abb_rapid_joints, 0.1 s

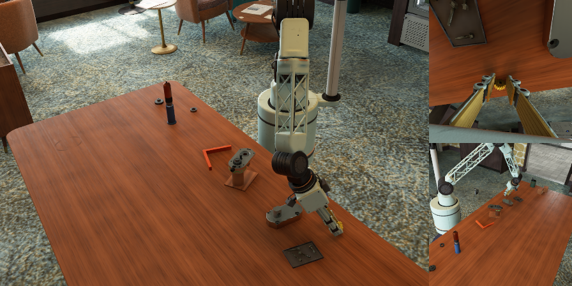R joints 5 45 106 44 45 41, 761 106 29, -7 49 -87, -99 -14 0, 32. Torso joints 21. Base. Camera 1876 -179 1161, -82 -8 -57, -6 100 -6
MoveAbsJ [4.6,45.2,106.3,44.0,44.8,41.3], vmax, fine, tool0;
g_MoveTo 32.5;
Set_torso [21.1];
Set_base [0.0,0.0,0.0];

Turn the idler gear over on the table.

MoveAbsJ [4.1,44.4,106.5,42.6,43.9,42.9], vmax, fine, tool0;
g_MoveTo 23.1;
